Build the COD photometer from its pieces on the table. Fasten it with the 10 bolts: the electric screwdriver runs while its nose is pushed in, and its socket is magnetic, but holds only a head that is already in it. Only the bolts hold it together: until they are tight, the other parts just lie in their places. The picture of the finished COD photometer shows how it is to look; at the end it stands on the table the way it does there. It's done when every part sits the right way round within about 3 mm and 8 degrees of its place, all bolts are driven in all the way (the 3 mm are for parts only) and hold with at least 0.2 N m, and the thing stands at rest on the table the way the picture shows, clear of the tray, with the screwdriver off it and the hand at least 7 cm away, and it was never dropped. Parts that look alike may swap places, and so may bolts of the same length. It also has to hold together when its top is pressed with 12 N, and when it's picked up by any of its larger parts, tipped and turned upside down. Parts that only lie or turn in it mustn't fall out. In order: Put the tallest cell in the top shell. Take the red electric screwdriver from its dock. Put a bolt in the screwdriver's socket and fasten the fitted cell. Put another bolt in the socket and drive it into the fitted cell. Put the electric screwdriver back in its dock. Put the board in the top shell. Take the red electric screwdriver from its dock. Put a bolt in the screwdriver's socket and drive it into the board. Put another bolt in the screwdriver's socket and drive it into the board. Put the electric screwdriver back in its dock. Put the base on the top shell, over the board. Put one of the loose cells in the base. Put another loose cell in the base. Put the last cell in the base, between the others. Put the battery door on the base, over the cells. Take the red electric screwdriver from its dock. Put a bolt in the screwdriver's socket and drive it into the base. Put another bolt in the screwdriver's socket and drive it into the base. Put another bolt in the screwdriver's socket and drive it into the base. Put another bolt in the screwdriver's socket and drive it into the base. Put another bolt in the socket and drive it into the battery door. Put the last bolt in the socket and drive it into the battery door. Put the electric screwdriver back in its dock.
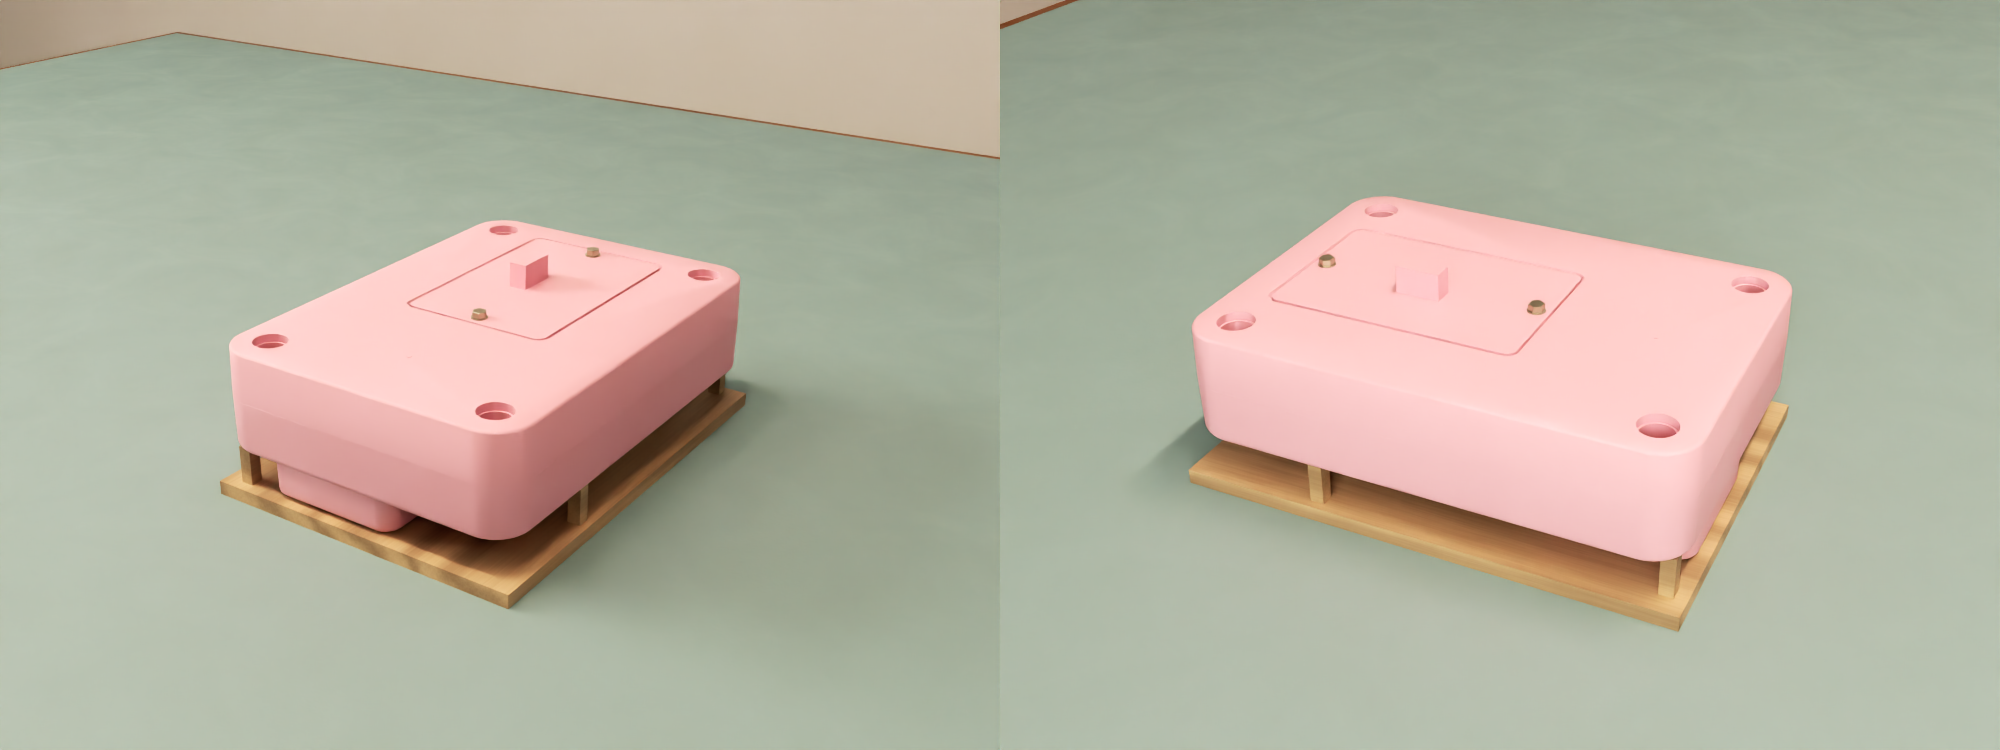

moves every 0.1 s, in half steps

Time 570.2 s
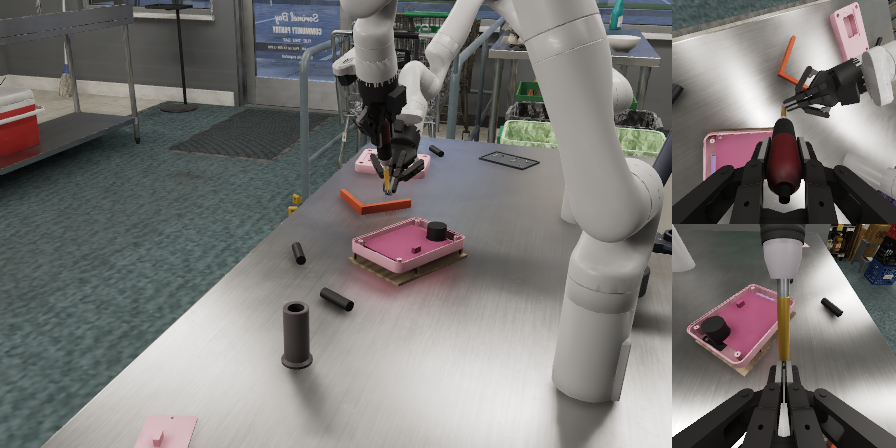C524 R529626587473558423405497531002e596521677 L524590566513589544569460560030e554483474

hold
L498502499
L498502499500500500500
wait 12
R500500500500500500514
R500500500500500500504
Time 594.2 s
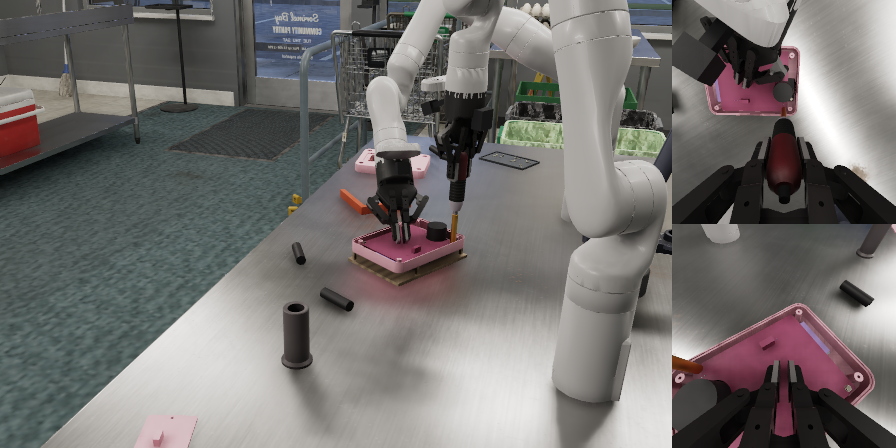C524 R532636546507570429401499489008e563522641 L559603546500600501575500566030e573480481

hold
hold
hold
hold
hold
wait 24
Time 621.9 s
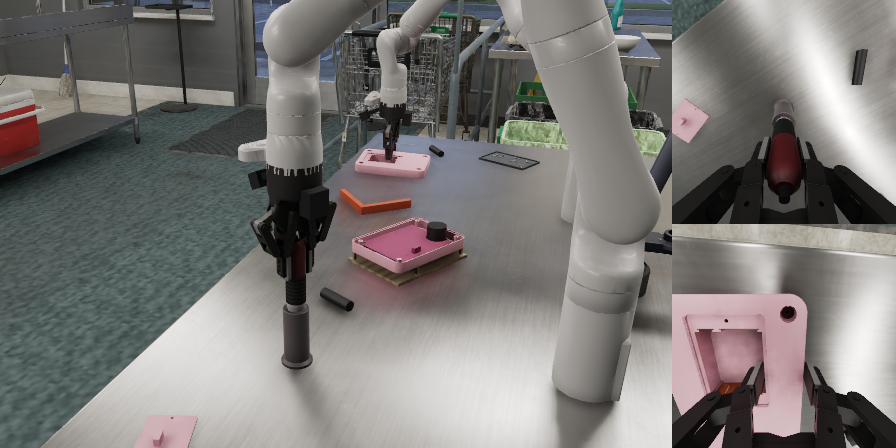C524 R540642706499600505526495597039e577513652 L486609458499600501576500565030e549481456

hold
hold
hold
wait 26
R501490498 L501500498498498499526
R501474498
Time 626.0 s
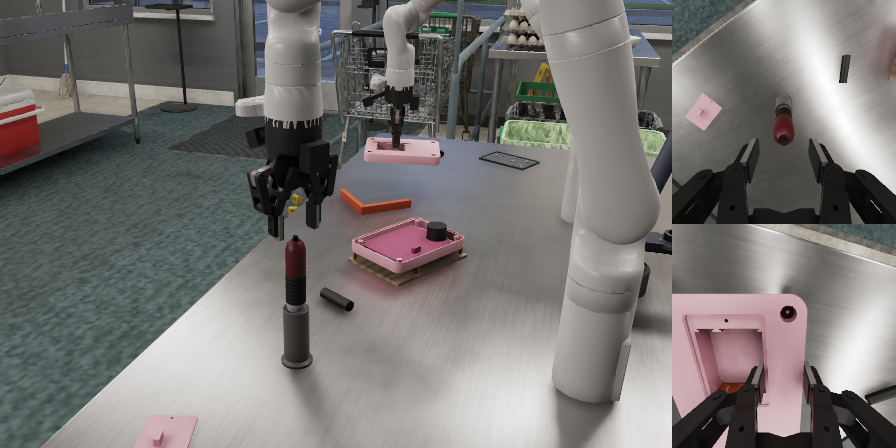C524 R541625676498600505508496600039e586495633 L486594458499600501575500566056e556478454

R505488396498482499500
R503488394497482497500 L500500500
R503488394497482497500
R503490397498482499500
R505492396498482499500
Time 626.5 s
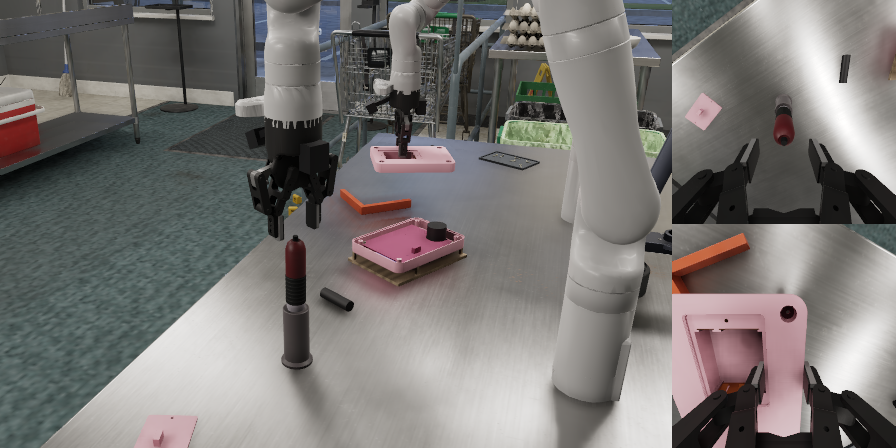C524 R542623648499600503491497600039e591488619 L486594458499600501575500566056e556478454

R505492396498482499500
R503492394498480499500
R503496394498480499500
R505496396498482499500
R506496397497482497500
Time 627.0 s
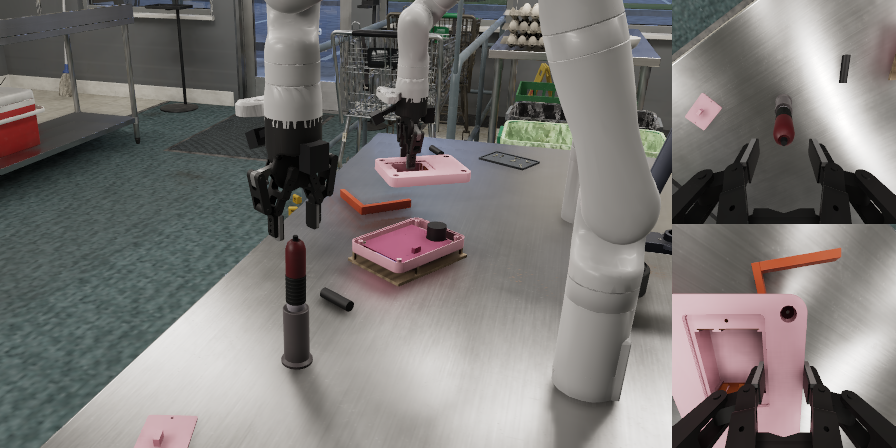C524 R543621621499600502474497597039e595484607 L486594458499600501575500566056e556478454

R505498396497482497500
R505500396498482499500
R504500393497482500500
R503500394497482500500
R503502394498482499500
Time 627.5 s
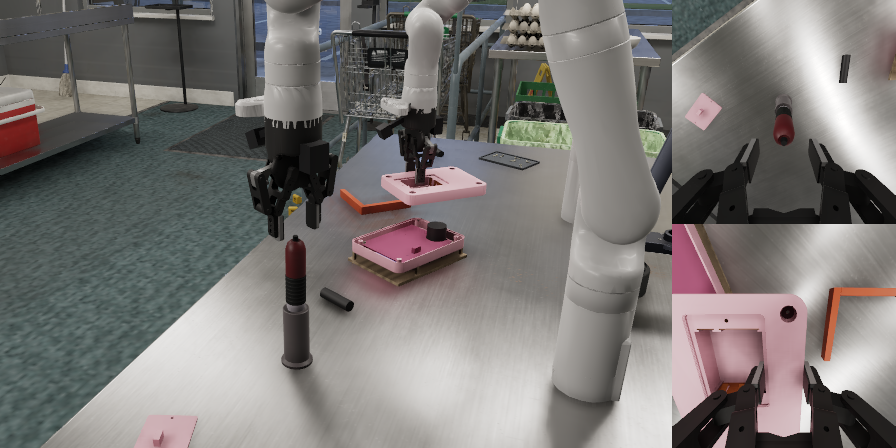C524 R544621596499600501461499592039e597483597 L486594458499600501575500566056e556478454

R505502396498480499500
R505502396498480499500e498506452
R505504396497482500500
R505506396497482500500
R506508394498482499500
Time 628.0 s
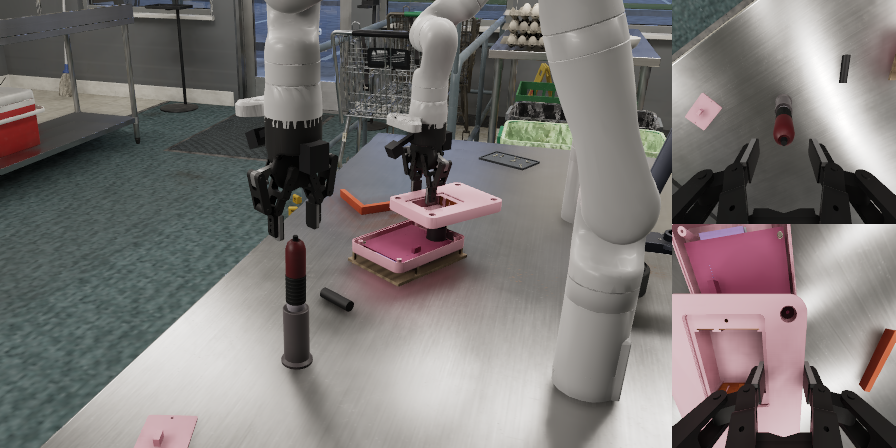C524 R545623566499600500444500583039e596485585 L486594458499600500575500566056e556478454

R504508400498482499500
R505508411498484499500
R503508430499488502500
R501506452499492502500
R501504473
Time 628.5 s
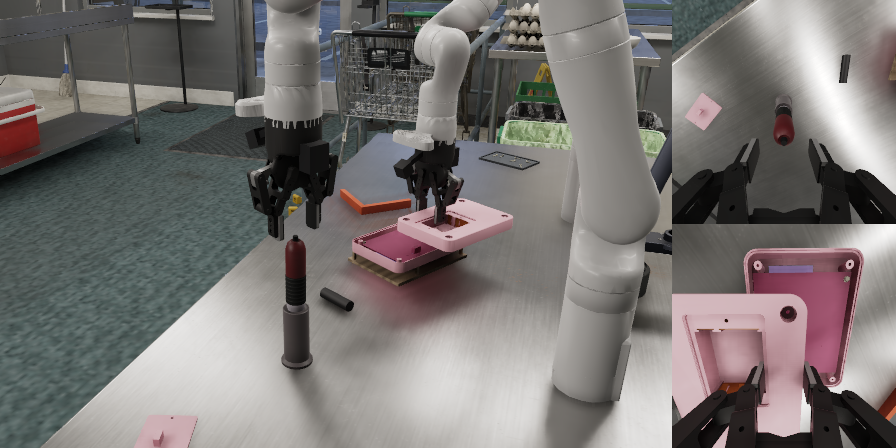C524 R546625547499600500435500576039e593488575 L486594458499600501575500566056e556478454

hold
hold
hold
hold
hold
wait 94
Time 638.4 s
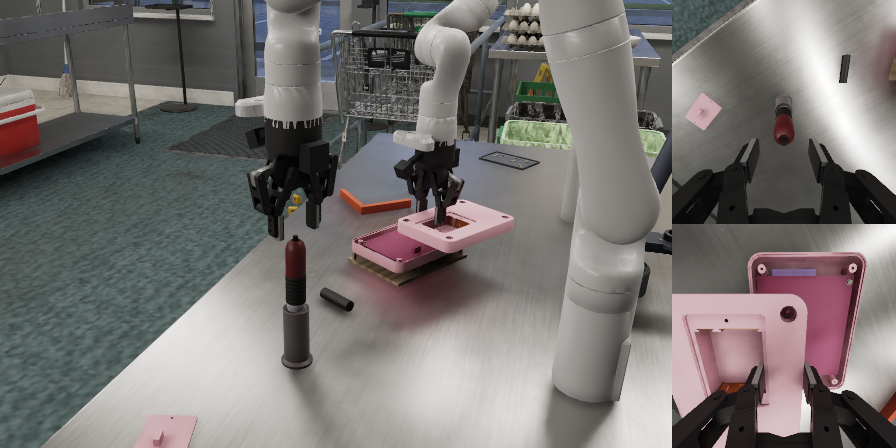C524 R546625546499600499435500576039e593489575 L486594458499600501575500566056e556478454

R493500502 L502496501500504500504
R479500506501500498500 L503488505500510500500
R463500514 L505476509500516500500
R450498521504500498500 L507466513500524500500
R439500525 L511464519500532500500
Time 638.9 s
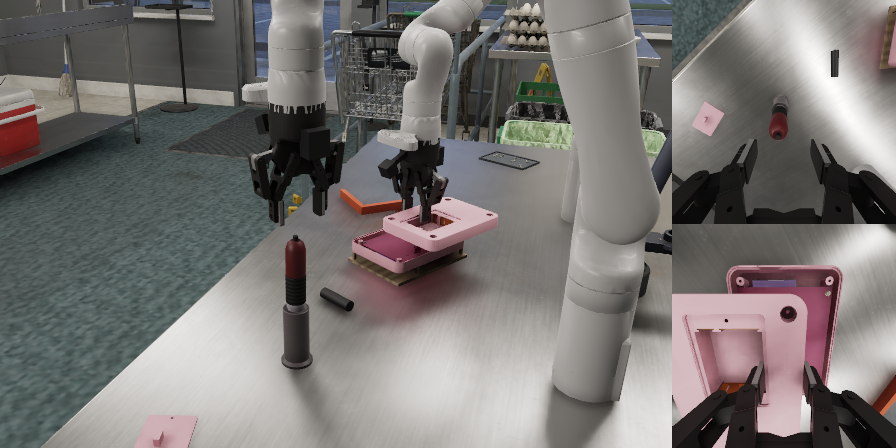C524 R538625549500600501435499576039e589491575 L487588460499600501584500555060e559477454

R433500526504500501500 L512470523500536500500
R439502525506500499500 L516480528500536500505
R452502518 L516486531500536500500
R469510513 L518494532500536500504
R484518507502500501500 L519504534500538500500
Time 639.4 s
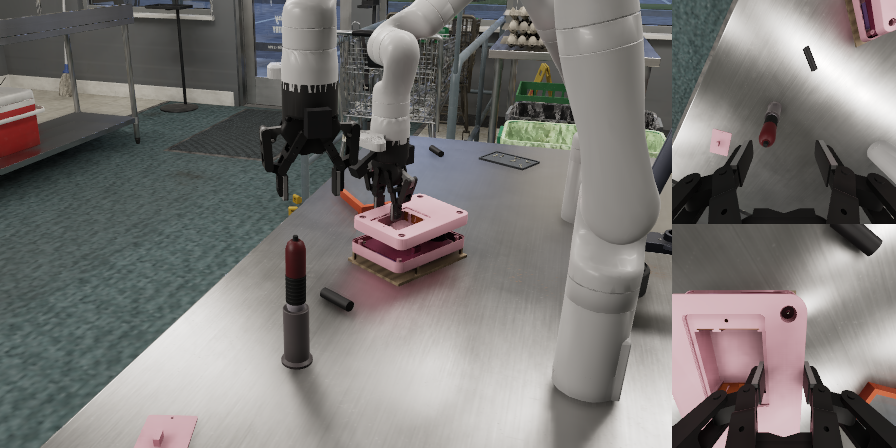C524 R526626554500600504435497576039e581497575 L491584467499600501596501527068e563476453

R494520501 L520512536500538500503
R498520499 L521520538498538499500
R502516501 L521528540500536500503
L521536540500536500500
L521542540500538500503
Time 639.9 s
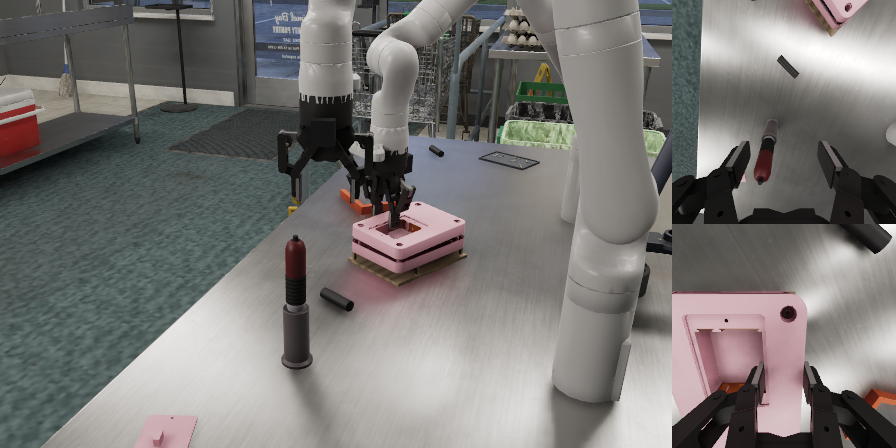C524 R525631555499600505435496576039e579499574 L496591478500600501599501490077e563476454

L521548538500538500500
L521552538500536500503
L521556538500536500500
L522562536500536500500e478510524
R500500500 L520568532500538500500
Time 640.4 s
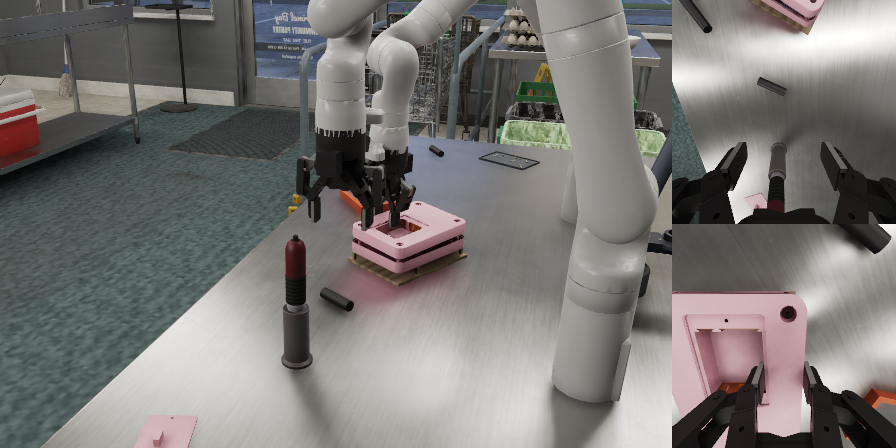C524 R525630555499600505435496576039e579499574 L502606488500600500590500457079e558478458

L516570528502538501500
L514574527502536501500
L512574523500534500500
L512570520500532500500
L509558515502526501500
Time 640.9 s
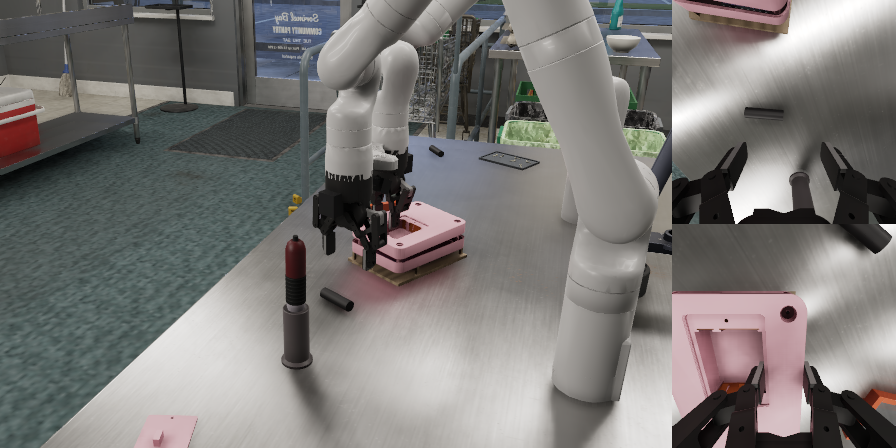C524 R525631555499600505435496576039e579499574 L505625494500600500572500431079e546484465

L507542511502516501500
L503524505502510501500
hold
L500502500
hold
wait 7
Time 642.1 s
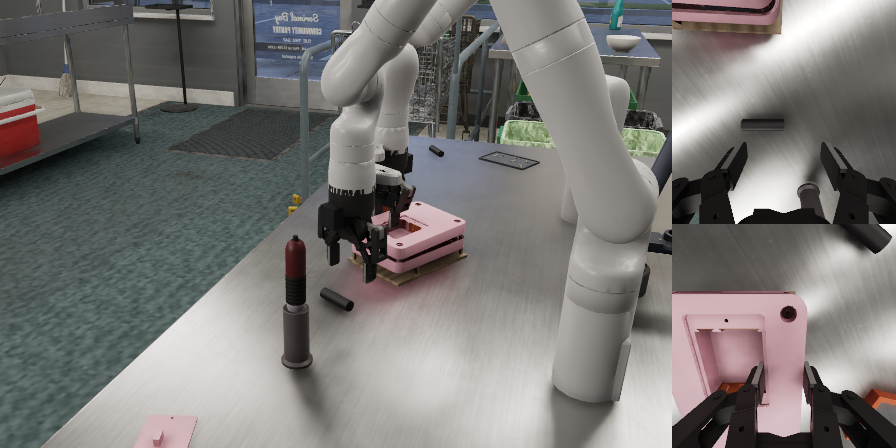C524 R525631555499600505435496576039e579499574 L506630495500600501568501426079e543486466

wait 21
R500502500 L493510505
R501506498 L486520514
R501510498 L480532522497500500500
R501508498 L474536525
R500504497 L478536521
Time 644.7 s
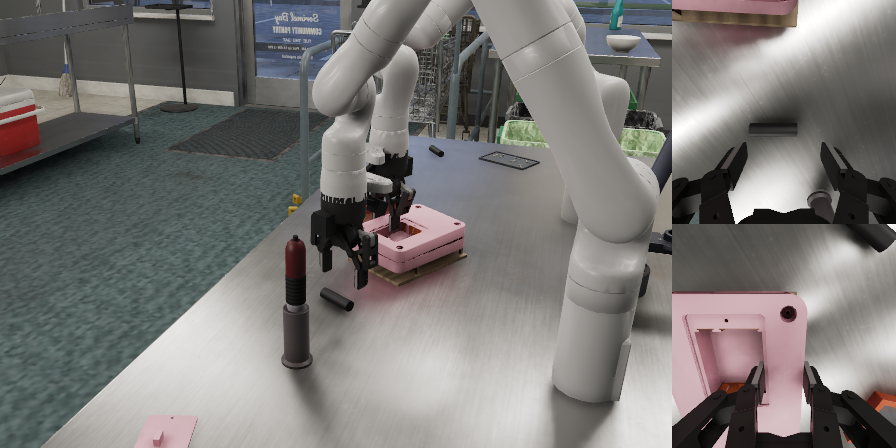C524 R525632554500600505435496576039e578499574 L502636499500600500568500427079e537491472

L486530514
R499500494 L494524508
R499500494 L499522502
R499500492 L498520499
R500500490 L501518498
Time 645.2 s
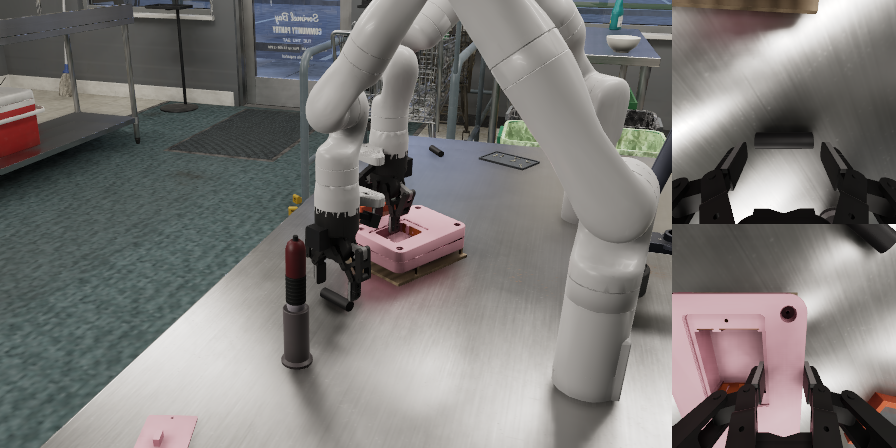C524 R525632554500600505435496576039e578500574 L500642501500600500568500426079e532495475

R499502489497500500500 L500512500
R500504490496500499500 L500504500500500500485
R499506494496500499500 L500500500
R499504494
R499504494497500500500
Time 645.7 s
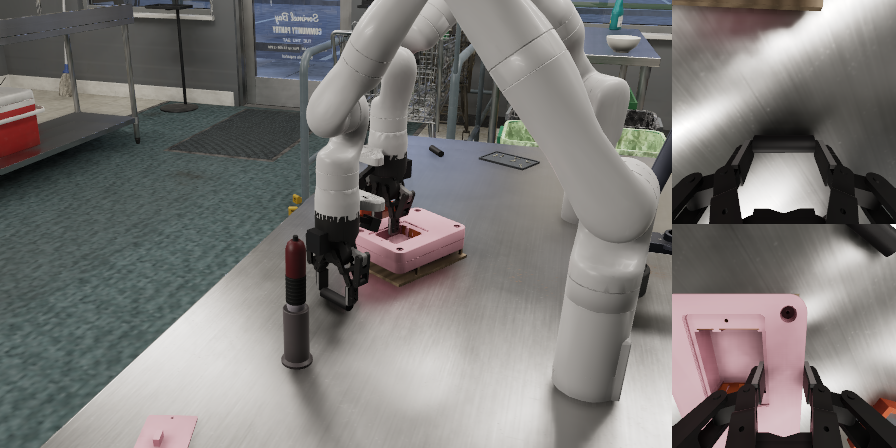C524 R525633553500600502434498575039e577500575 L500644501499600500568500426067e531496476

R499504494
R498504496 L500500500500500500497
R497502497499502502500
R496502499
R494502501
hold
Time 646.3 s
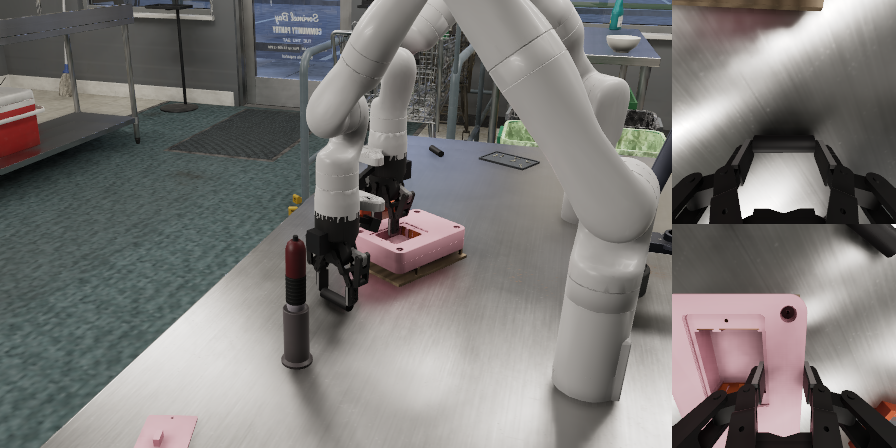C524 R524634553500600501434499575039e577500576 L500644501500600500568500426067e531496476

R496502502
hold
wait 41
R496502502502502501515
hold
hold
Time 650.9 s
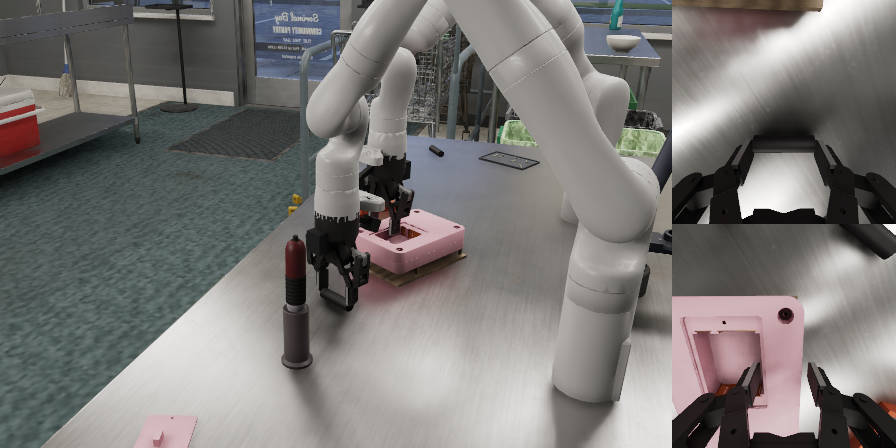C524 R524634553499600501435499576054e577500576 L500644501500600500568500426067e531496476

R503502500501500498500
hold
R500494500
R499484502
R499472502
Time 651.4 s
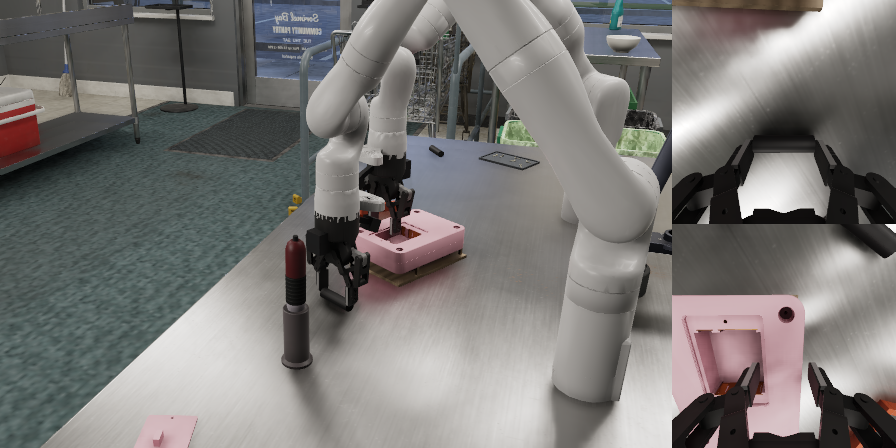C524 R524633553499600501434499576054e577499576 L500644501500600500568500426067e531496476

R500466503
R500470500
R498478499
R500490500
hold
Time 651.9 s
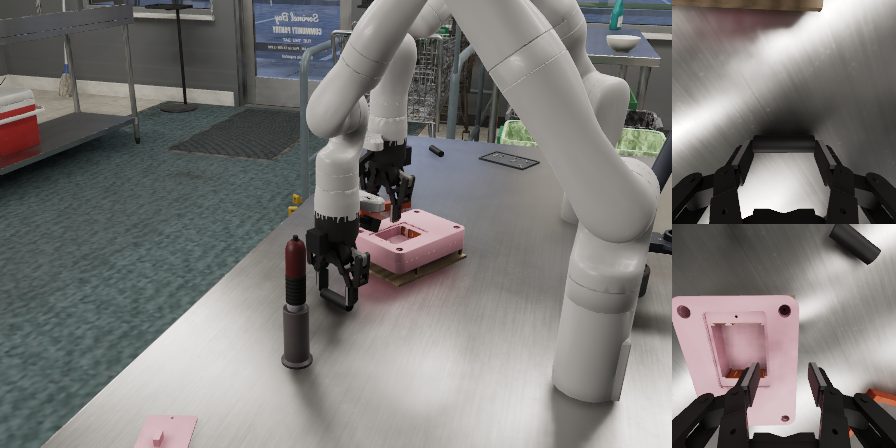C524 R524626553499600501435499576054e580497577 L500644501500600500568500426067e531496476

hold
hold
hold
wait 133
R502500504500500500504 L500496500
R506500518500502500500 L500482500
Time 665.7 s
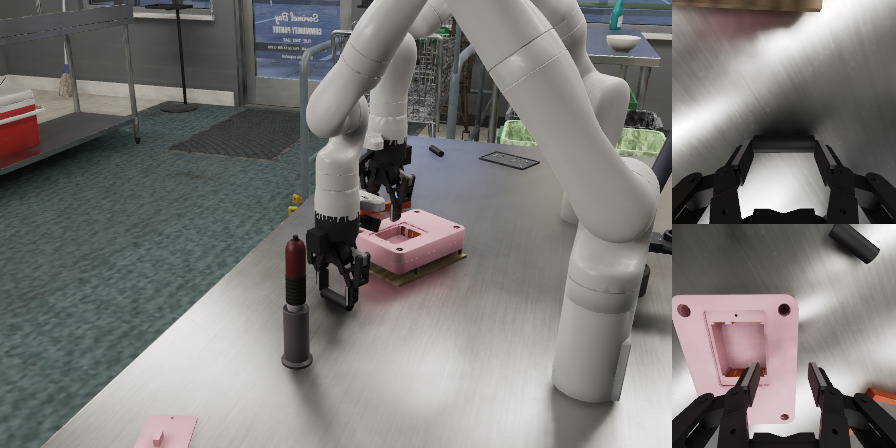C524 R524626554499600501435499576054e580497577 L500643501500600500568500426067e531496476

R513500538500504500503 L499464502
R519500562499504502500 L499452502
R526502580499504502500 L502450501
R531502592500506500500 L505456507500506500500
R532502598500508500504 L509462515500514500500e525484495
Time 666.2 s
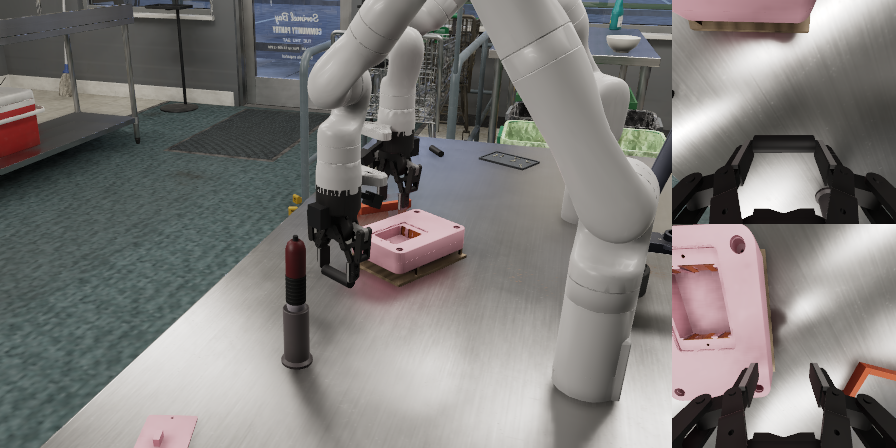C524 R530627573499600501438498579057e584492586 L501632502499600500566501425067e538490471

R532502600500508500500 L514470524500524500500
R532502600498506499506 L516474531500532500500
R532500598498506499500 L521478535500536500500
R533500599500508500500e520486542 L522480536500536500500
R533502596500508500500 L524484534500538497500
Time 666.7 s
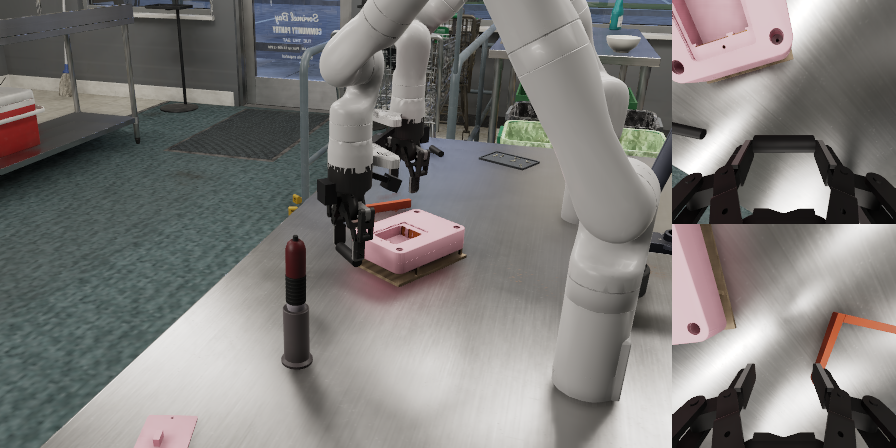C524 R539627599499600500443499582063e589487599 L506625510499600500540500409067e542487471

R533502599500508500504 L521484535501538498500
R532502600500506500500 L519484534500536500500
R532502600500506500503 L521486535500536500500
R532504600500508500500 L520486536500536500500
R531502602500508500500 L522490536500536500500
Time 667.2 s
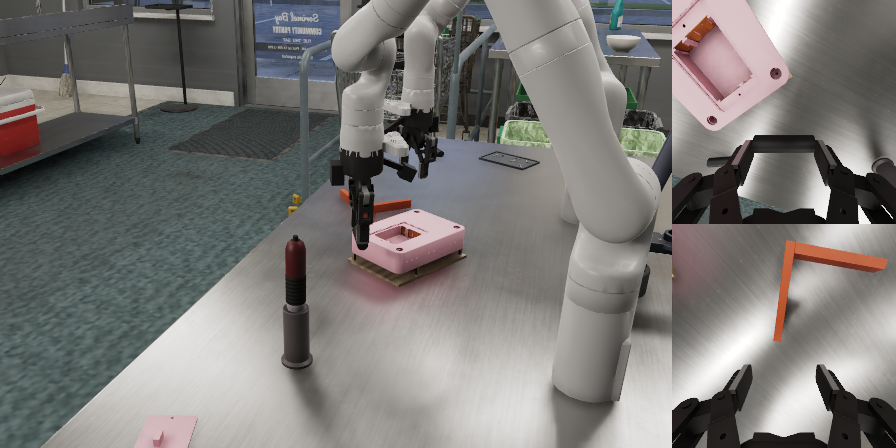C524 R547628626499600500449499586070e594485613 L511621519500600501508501400067e543487471

R533504599501508498500 L522492536500536500500
R533502599500508500504 L522494536500536500500
R532502598500506500500 L522496536501536498500
R530502599500506500503 L524498537501538498500e500506516
R530504596500506500500 L521498535500536500500
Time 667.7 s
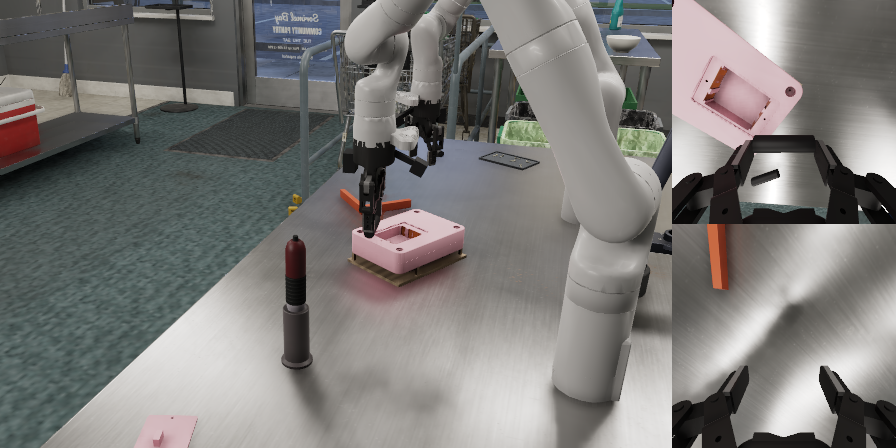C524 R556628652499600500454499589076e598486626 L517620529500600501474501403067e542488474

R532502600500508500500 L522496536500536500500
R533502599500508500500 L522500533500536500500
R533502599500508500500 L522502536502536501500
R533502599500508500500 L521504535502536501500
R532502600501506498506e506518546 L521506535500536500500
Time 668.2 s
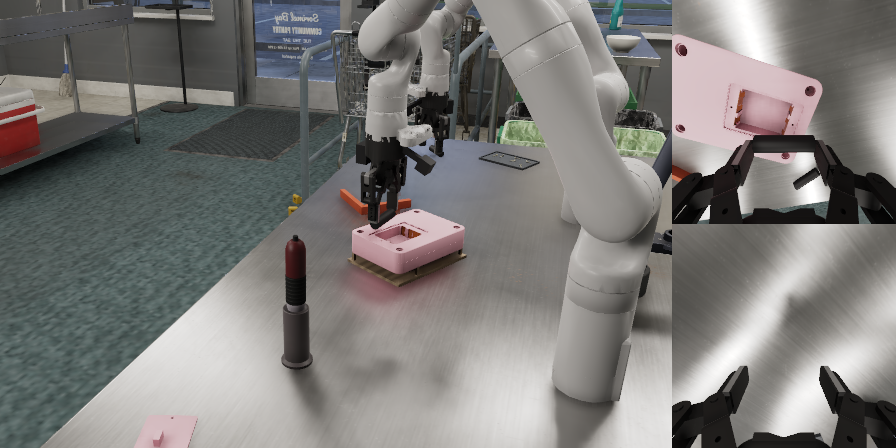C524 R564629678499600500460500592076e602489640 L522620538500600501444501417067e541490478

R532502600501506498500 L521508535500536500500
R533502599500508500500 L522510533500534500500
R535502600500508500497 L517512527502530501500
R530502596500506500500 L512516520500522500500
R530502596500506500500 L507522511
